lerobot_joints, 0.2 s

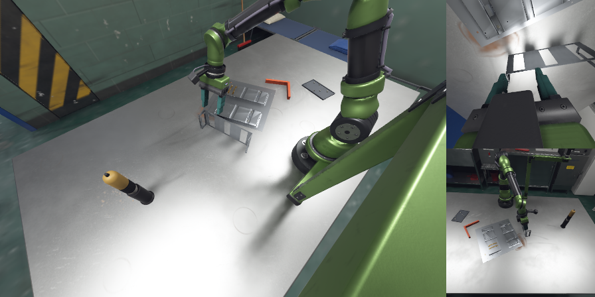R joints -6 26 19 98 -13 65 77, 392 191 122, -5 20 -98, -97 -26 0, 60. Camera 31 455 531, 39 -35 -85, -66 -75 0
{"j1.pos": -5.6, "j2.pos": 26.4, "j3.pos": 18.7, "j4.pos": 98.4, "j5.pos": -13.3, "j6.pos": 64.6, "j7.pos": 77.2, "grip.pos": 64}

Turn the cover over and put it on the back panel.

{"j1.pos": 10.8, "j2.pos": 29.9, "j3.pos": 25.7, "j4.pos": 103.1, "j5.pos": 5.1, "j6.pos": 62.9, "j7.pos": 56.7, "grip.pos": 64}
